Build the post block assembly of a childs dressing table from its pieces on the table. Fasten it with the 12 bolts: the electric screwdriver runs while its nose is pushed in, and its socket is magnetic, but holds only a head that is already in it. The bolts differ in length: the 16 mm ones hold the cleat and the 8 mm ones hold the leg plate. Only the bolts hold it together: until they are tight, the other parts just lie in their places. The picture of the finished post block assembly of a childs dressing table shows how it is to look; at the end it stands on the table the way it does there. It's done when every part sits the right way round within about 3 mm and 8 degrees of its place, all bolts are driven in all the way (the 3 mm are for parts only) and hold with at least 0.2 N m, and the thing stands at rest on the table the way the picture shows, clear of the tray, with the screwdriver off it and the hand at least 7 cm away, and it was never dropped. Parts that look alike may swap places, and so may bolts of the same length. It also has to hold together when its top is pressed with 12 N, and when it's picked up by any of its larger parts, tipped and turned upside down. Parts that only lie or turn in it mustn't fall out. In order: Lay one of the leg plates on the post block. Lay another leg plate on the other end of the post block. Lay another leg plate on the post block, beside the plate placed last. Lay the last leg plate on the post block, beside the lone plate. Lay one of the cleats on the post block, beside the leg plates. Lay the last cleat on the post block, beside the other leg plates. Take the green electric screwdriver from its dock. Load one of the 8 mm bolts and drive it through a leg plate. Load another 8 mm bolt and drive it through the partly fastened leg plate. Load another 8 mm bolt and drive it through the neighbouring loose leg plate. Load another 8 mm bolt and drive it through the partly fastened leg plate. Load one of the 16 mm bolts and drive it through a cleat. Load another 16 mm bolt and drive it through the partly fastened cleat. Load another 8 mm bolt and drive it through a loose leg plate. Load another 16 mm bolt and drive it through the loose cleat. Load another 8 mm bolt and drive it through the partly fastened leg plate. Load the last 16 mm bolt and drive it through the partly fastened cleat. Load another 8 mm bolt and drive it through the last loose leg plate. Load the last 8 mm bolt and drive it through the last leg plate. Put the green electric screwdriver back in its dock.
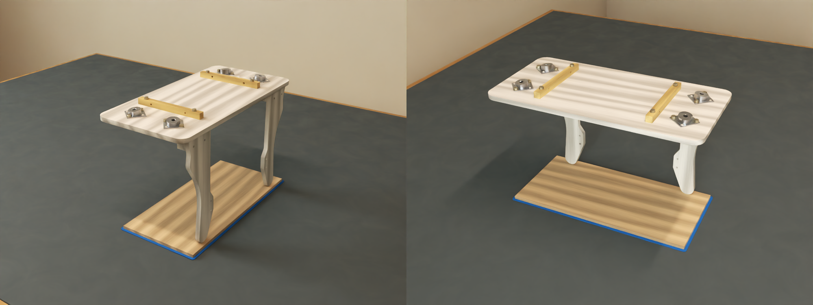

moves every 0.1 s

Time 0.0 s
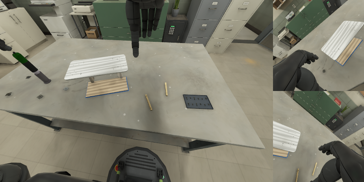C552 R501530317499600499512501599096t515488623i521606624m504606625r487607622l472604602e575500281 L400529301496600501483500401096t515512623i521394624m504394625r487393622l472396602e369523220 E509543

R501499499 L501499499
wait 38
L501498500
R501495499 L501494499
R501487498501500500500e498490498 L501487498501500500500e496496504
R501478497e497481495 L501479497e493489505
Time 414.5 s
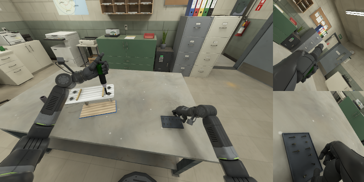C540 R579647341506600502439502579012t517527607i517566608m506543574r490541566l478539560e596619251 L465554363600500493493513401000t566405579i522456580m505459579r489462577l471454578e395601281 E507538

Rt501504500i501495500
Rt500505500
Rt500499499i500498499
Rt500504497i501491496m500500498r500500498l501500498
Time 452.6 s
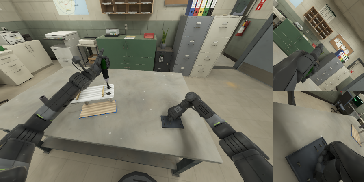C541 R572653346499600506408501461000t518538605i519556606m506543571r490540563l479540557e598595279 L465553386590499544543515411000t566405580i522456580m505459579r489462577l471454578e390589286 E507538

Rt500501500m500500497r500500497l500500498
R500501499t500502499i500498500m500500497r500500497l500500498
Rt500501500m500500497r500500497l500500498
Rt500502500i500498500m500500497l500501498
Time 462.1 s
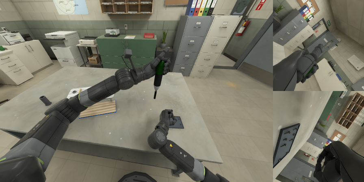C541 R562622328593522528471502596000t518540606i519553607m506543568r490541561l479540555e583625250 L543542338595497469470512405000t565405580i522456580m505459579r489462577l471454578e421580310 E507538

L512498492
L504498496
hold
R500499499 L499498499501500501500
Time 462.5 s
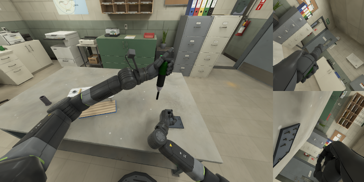C541 R562622328593522528471503596000t518540606i519553607m506543568r490541561l479540555e583625250 L545542337595497467468512406000t565405580i522456580m505459579r489462577l471454578e423579311 E507538

hold
hold
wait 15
L500499498
L506500496501499500500
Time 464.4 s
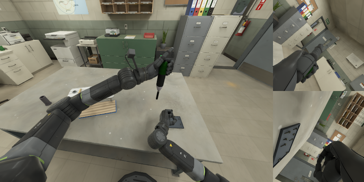C541 R562622328593522528471503596000t518540606i519553607m506543568r490541561l479540555e584625250 L545542337595497467468512406000t565405580i522456580m505459579r489462577l471454578e423579312 E507538

L514502492501498500500
L527506487501496501500
L538509482501494501500
L543513480501493500500e557542485
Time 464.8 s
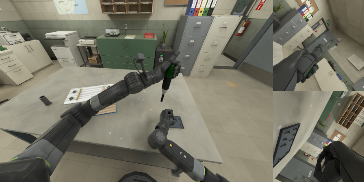C541 R562622328593522528471503596000t518540606i519553607m506543568r490541561l479540555e584625250 L554544334596498472472513405000t565405580i522456580m505459579r489462577l471454578e435589310 E507538

L543518480501494500500
L537523483500495500500
L530526486
L521527489e519520482
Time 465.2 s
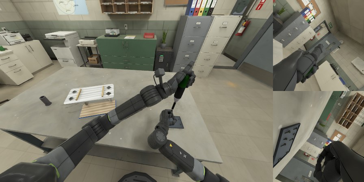C541 R562622329593522528471503596000t518540606i519553607m506543568r490541561l479540555e583625250 L569553328598497478479514403000t565405580i522456579m505459579r489462577l471454578e453603301 E507538

L514526492
L508522495
L503516497
L500507499
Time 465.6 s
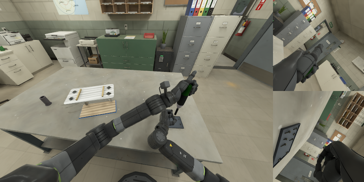C541 R562622329593522528471503596000t518540606i519553607m506543568r490541561l479540555e583625250 L573563326598497478479514403000t565405580i522456579m505459579r489462577l471454578e456609296 E507538

hold
L499499499
hold
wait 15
L499499499
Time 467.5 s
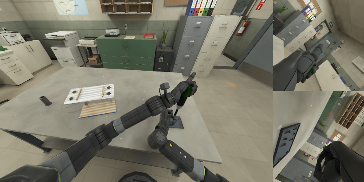C541 R562622329593522528471503596000t518540606i519553607m506543568r490541561l479540555e583625250 L573564326598497478479514403000t565405580i522456579m505459579r489462577l471454578e456609296 E507538

L500502499
L501504499
L501504499
R499498499 L500503499
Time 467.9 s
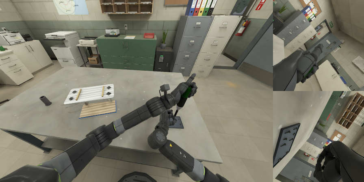C541 R562622329593522528471503596000t518540606i519553607m506543568r490541561l479540555e583625250 L574566326598497478479514403000t565405580i522456579m505459579r489462577l471454578e456610295 E507538

L499502499
hold
L499500499
hold
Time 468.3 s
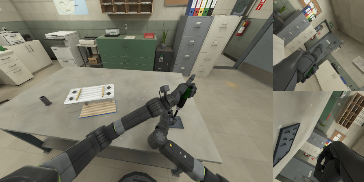C541 R562622329593522528471503596000t518540606i519553607m506543568r490541561l479540555e583625250 L574567326598497478479514403000t565405580i522456579m505459579r489462577l471454578e456610295 E507538

L500500500
L500499500501498501500
L500498501501494501500e508507491
L500498500500492500500e510509489
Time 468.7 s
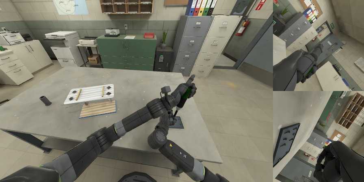C541 R562622329593522528471503596000t518540606i519553608m506543568r490541561l479540555e583625250 L574567327599497483483514402000t565405580i522456579m505459579r489462577l471454578e457612293 E507538

L499498500500494500500
L498498499500500500500
Rt500502499 L498498497500506501500
L498499497500510501500e481481522
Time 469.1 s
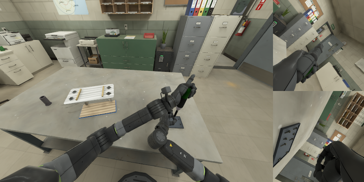C541 R562622329593522528471503596000t518540606i519553608m506543568r490541561l479540555e583625250 L574567326598497481482514403000t565405580i522456579m505459579r489462577l471454578e457612293 E507538

L498498497500509500500
L498498498500506500500
L499498497500502501500
L500498498500498501500r500500495l500501499
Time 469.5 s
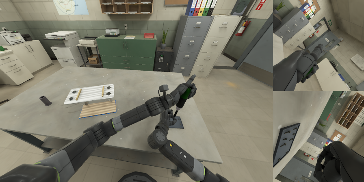C541 R562622329593522528471503596000t518540606i519553608m506543568r490541561l479540555e583625250 L574568326597497475475513404000t565405580i521457579m505459579r489462577l471454578e453607298 E507538

L500498499501497500500
L499498500501497500500
Ll500501498
Lm500499494
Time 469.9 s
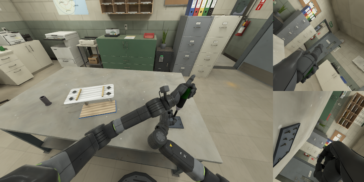C541 R562622329593522528471503596000t518540606i519553608m506543568r490541561l479540555e583625250 L574567326598497478479514403000t565405580i521457579m505459579r489463577l471455577e455609296 E507538

hold
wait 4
L500498499500498500500e502501499
L501498501500495500500
L501499501500492501500
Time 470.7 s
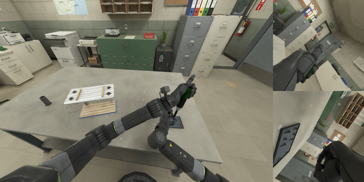C541 R562622329593522528471503596000t518540606i519553608m506543568r490541561l479540555e583625250 L574567327598497481481514403000t565405580i521457579m505459579r489463577l471455577e456610295 E507538

L500499501500493501500
L499498498500498500500e501501499
L498498496500506500500e486487517
L497499496500511500500
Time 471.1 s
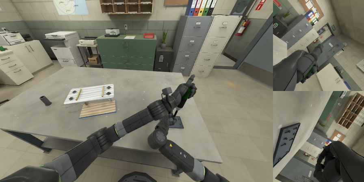C541 R562622329593522528471503596000t518540606i519553608m506543568r490541561l479540555e583625250 L574567327599497483484514402000t565405580i521457579m505459579r489463577l471455577e456611295 E507538

L497499497499510500500
hold
L499498498500500500500
L500497499500497500500
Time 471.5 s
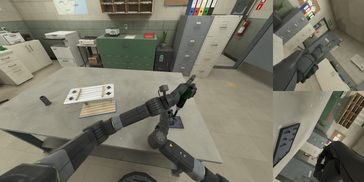C541 R562622328593522528471503596000t518540606i519553608m506543568r490541561l479540555e583625250 L574567326597497475476514404000t565405580i521457579m505459579r489463577l471455577e453606299 E507538

L500496499500497500500
L500495499
hold
hold
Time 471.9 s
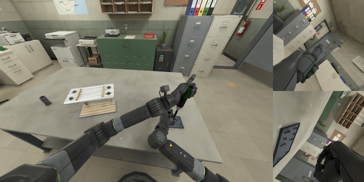C541 R562622329593522528471503596000t518540606i519553608m506543568r490541561l479540555e583625250 L574567326597497478478514403000t565405580i521457579m505459579r489463577l471455577e454607298 E507538

hold
hold
hold
L499498499
hold
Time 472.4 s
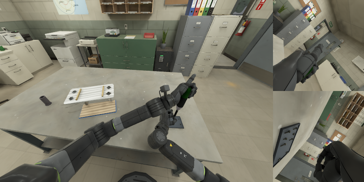C541 R562622329593522528471503596000t518540606i519553608m506543568r490541561l479540555e583625250 L574567326597497478478514403000t565405580i521457579m505459579r489463577l471455577e454607298 E507538

hold
L499497499
L499496499
L499493499500499501500
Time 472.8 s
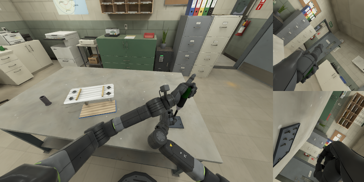C541 R562622329593522528471503596000t518540606i519553608m506543568r490541561l479540555e583625250 L574566326597497478478514403000t565405580i521457579m505459579r489463577l471455577e454607298 E507538

L499491499500498501500
R499499499 L499491499500498500500
L498492499e501498501
L499499499500500501500
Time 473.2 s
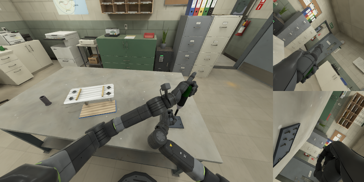C541 R562622329593522528471503596000t518541606i519553608m506543568r490541561l479540555e583625250 L574564326598496480480514403000t565405580i521457579m505459579r489463577l471455577e455607298 E507538

hold
hold
hold
hold
hold
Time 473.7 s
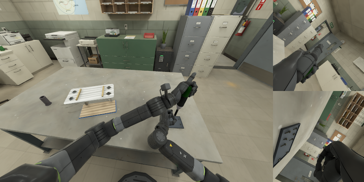C541 R562622329593522528471503596000t518541606i519553608m506543568r490541561l479540555e583625250 L574565326598497479480514403000t565405580i521457579m505459579r489463577l471455577e455607298 E507538

hold
L499496498
L498495498501500500500
L498494499
hold
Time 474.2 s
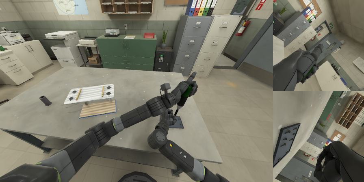C541 R562622329593522528471503596000t518541606i519553608m506543568r490541561l479540555e583625250 L574564326598497479480514403000t565405580i521457579m505459579r489463577l471455577e455607298 E507538

L499497499
hold
hold
hold
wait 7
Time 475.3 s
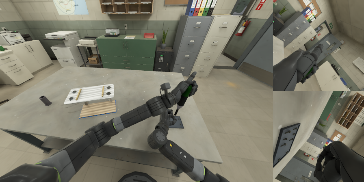C541 R562622329593522528471503596000t518541606i519553608m506543568r490541561l479540555e583625250 L574563326598496479480514403000t565405580i521457579m505459579r489463577l471455577e455607298 E507538

hold
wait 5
Rt500499500i500500499m500500501r500499501l500499501
Rt500496500i500503500m500500502r500499503l500499502
Rt500494501i499506501m500500502r500498503l501499503
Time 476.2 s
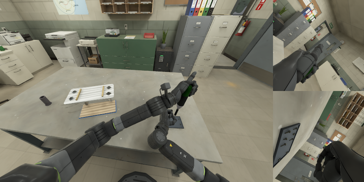C541 R562622329593522528471503596000t518540606i519554607m506543569r490541562l478539556e583625250 L574563326598496479480514403000t565405580i521457579m505459579r489463577l471455577e455607298 E507538

Rt500494501i499506501m500500502r500499503
Rm500500502r500500502l500500502
Rm500500502
Rm500500502l500500501
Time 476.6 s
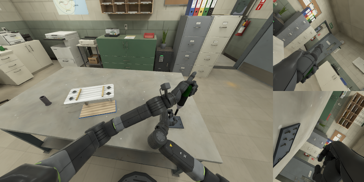C541 R562622329593522528471503596002t518534607i518560608m506543572r490540565l479539559e583625250 L574563326598496479480514403000t565405580i521457579m505459579r489463577l471455577e455607298 E507538

Rm500500502r500500501
L499497499
L499495499
R496498498 L499489500
R493497497 L500482501
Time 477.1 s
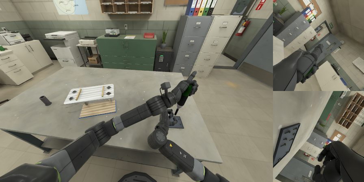C541 R561622328593522528471503596003t518534607i518560608m507543574r490540566l479539560e583626250 L574562326598497479480514403000t565405580i521457579m505459579r489463577l471455577e455606299 E507538

R489497497499498502500 L500470505
R488497497496494504500 L500460510
R491499499492489509500 L496454516500499501500
R498501502488483513500 L491454519500498501500e498466522
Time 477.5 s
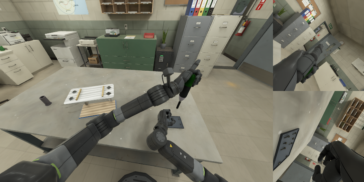C541 R558622328590529534463506593003t518534607i518560608m507543574r490540566l479539560e583626250 L574549330598496480480514403000t565405580i521457579m505459579r489463577l471455577e457597305 E507538

R505503505484479517500 L479465521500496501500e487475517
R508504506483476519500 L466478522501494501500e475486511
R509505508482474521500 L455489524501492500500e465496505
R510505508482474521500 L447494525501491500500
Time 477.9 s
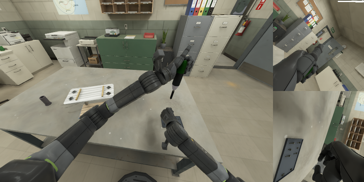C541 R560625332566557548435512575003t518534607i518560608m507543574r490540566l479539560e597620247 L563539340599496487488514402000t565405580i521457579m505459579r489463577l471455577e449591310 E507538

R510505509481474521500 L445498526500491500500
R510505509481475520500 L446500526500492501500e458500497
R510506510481475517500 L447500525500492501500e458498496
R509508511480474514500 L446499525501491501500e458497493
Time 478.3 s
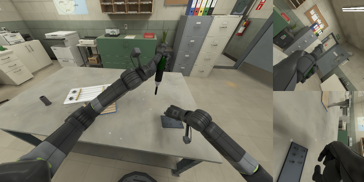C541 R564629336531583547411508545003t518534607i518560608m507543574r490540566l479539560e613606247 L542539351600497499499514401000t565405580i521457579m505459579r489463577l471455577e433592308 E507538

R507509513478473509500 L445499524501491500500e459497491
R504510514477471505500 L445499525501491500500
R501512513477470503500 L445500526500491501500
R499512512477470502500 L445498526500491501500e463492489
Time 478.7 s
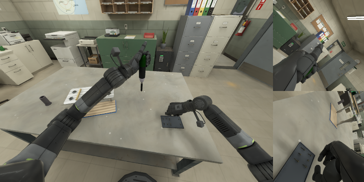C541 R566634342509596527401508506003t518534607i518560608m507543574r490540566l479539560e612599261 L521540361599496511512515402000t565405580i521457579m505459579r489463577l471455577e418591304 E507538

R499513511478470501500 L445498525500491501500
R499513511479472500500 L446499525500491500500e466491487
R499516509483477500500 L446499525500491500500
R500518506488484500500 L446499525500491500500
